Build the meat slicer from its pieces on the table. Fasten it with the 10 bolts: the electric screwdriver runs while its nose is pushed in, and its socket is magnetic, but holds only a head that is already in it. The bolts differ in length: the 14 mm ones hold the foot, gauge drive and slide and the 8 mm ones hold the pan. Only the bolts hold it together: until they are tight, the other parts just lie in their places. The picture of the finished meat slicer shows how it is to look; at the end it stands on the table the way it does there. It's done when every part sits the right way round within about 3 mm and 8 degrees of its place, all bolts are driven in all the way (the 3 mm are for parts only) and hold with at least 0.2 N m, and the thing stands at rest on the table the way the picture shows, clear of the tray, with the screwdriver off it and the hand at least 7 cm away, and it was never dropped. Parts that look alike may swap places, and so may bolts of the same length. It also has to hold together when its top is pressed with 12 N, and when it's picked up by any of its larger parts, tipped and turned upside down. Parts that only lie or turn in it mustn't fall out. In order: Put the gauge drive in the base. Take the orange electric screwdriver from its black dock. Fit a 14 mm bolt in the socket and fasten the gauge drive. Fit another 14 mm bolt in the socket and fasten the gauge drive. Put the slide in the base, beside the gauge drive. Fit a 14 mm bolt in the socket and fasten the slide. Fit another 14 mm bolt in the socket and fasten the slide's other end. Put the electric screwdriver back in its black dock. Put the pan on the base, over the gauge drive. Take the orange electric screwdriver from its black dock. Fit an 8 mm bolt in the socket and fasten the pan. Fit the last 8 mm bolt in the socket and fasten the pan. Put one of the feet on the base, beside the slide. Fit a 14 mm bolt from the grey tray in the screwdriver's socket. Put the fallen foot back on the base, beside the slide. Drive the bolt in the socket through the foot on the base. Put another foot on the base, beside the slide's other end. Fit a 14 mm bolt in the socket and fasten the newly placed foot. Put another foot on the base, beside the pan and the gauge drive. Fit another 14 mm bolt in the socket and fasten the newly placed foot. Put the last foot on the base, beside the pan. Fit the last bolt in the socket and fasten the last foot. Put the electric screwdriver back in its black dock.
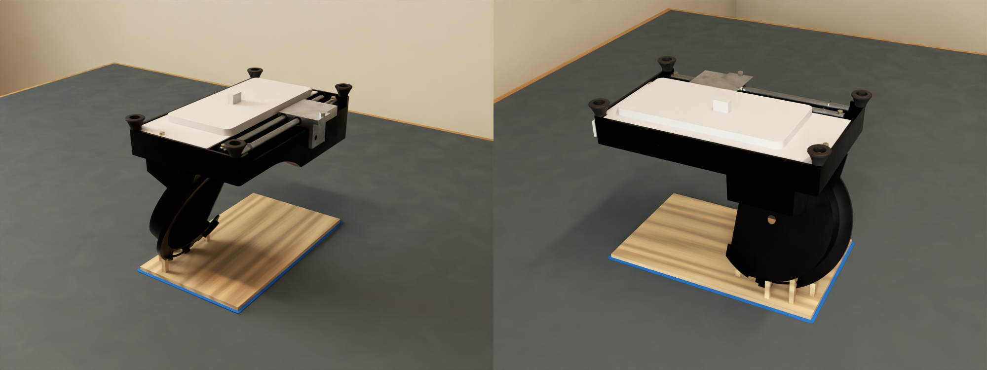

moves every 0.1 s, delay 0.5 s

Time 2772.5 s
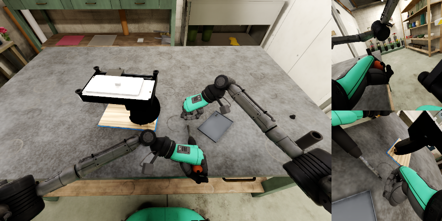C551 R529629341504600500400504502000t517541606i519552607m507545564r490542557l478541552e585583268 L529622277544579457412547496000t536437603i520464569m505465569r491468563l478468559e416591257

L496452503496495497500
R499495499500501501500 L499450504496495496500
R498488499500501502500 L501449504496494497500
R497477499498502505500 L502449503496494497500
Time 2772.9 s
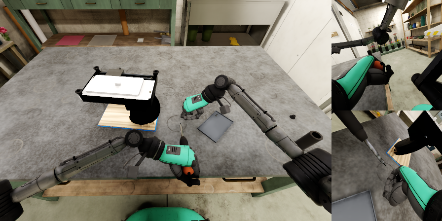C551 R529629341504600500400504502000t517541606i519552607m507545564r490542557l478541552e586583268 L521614274545579458412547493000t536437603i520464569m505465569r491468563l478468559e406588253

R495466501496504508500 L501448502497494497500e495487511
R491458501495505512500 L501448502496494496500
R487454500494506514500 L500449503496494496500
R487454501494506515500 L501449503496494497500r500488491e498485516
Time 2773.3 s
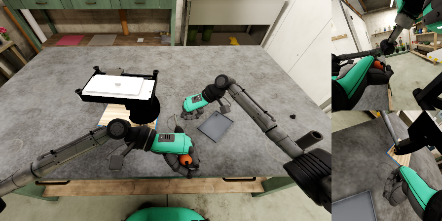C551 R529627340503600500400503503000t517541606i519552607m507545564r490542557l478541552e586583268 L519591275553573457416551482000t536437603i520464569m506465569r491468563l478468559e400581255

R488454503494506516500 L502448503497494497500
R488454503493506516500 L503448504497494496500
R488453501493507516500 L502450504496494496500
R485455500493507515500 L501450503496494497500e502479520
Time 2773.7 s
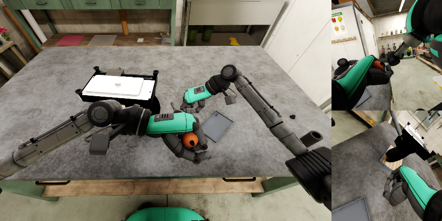C551 R525612341489599495401489509000t517541606i519552607m507545564r490542557l478541552e586582269 L520568276561567457421553470000t536437603i520464569m506465569r491468563l478468559e399577260

R482461500494506513500 L502449502496494497500
R473471501494506509500 L502448501496494497500
R464482502494507505500 L501449502497494497500
R455490501493506502500 L500450503497493497500
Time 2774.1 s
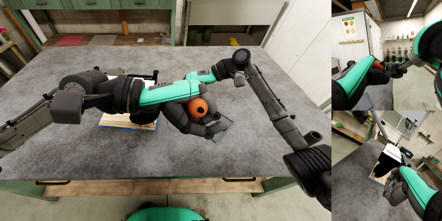C551 R520594341468594488406471518000t517541606i519552607m507545564r490542557l478541552e585581271 L521549278567562459426555461000t536437603i520464569m506465569r491468563l478468559e399571266

R451496501494506500500 L499450503496493496500m499491491
R450499501494507499500 L498449503496494496500l500493492e505469515
R450499502494507499500 L500449502496494497500
R450500502494506499500e479492512 L502449501497494497500
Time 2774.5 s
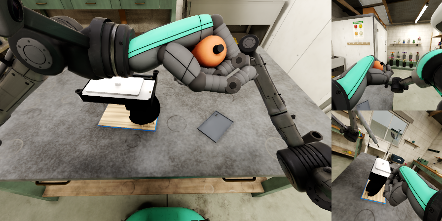C551 R511577342450585484415456531000t517541606i519552607m507545564r490542557l478541552e581581273 L522527279573556461432555451000t536437603i520464569m506465569r491468563l478468559e401562275

R451499501494506499500e487484515 L502448502497493497500
R451499501494506498500e491478518 L501450504496493497500i502491486
R451499501494507498500e485479517 L500453504496493496500
R451500502495507498500 L492462508496493496500m500491492
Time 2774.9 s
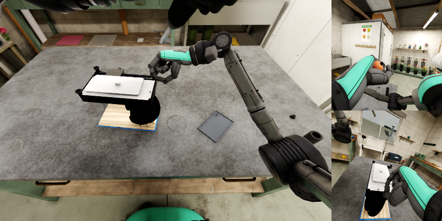C551 R490574342448583480419459543000t517541606i519552607m507545564r490542557l478541552e571581277 L522505280580549465441555441000t536437603i520464569m505465569r491468563l478468559e404550282

R451500502495507497500 L481473514497493496500
R452501502495507495500 L469485521497492495500
R453500502496507493500e467475510 L462495526496491494500
R461500502497506494500e475470511 L458500528496491494500i501491486
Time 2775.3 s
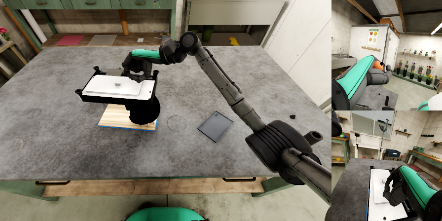C551 R469574343448582476422466553000t517541606i519552607m507545564r490542557l478541552e564574284 L523483282585543470449553432000t536437603i520464569m505465569r491468563l478468559e408535288

R473500502498505495500e483474508 L458501529496492495500
R487500501 L459501527496492495500
R496500501 L459502526496491495500
L459502527497491495500
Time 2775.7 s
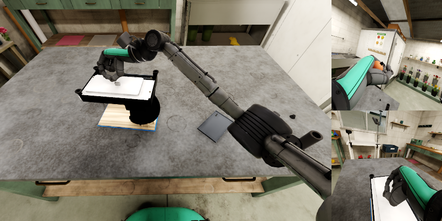C551 R448574344449582474426475563000t517541606i519552607m507545564r490542557l478541552e550567289 L516470288591535477461552424000t536437603i520464569m505465569r491468563l478468559e405531286

L460502528497492495500m500490492
L460501529496492494500l500493491
R501500499500500499500 L460501528496491494500e486506480
R501500499 L460502528496491495500
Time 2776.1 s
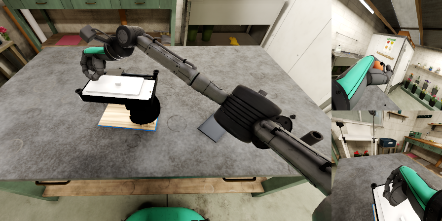C551 R436574345454585473429483568000t517541606i519552607m507545564r490542557l478541552e542557292 L498470301596524487476549416000t536437603i520464569m505465569r491468563l478468559e395539277

L460502528496491495500
R500499500 L459501528496491495500
L459500528495492495500
L459501528495492495500
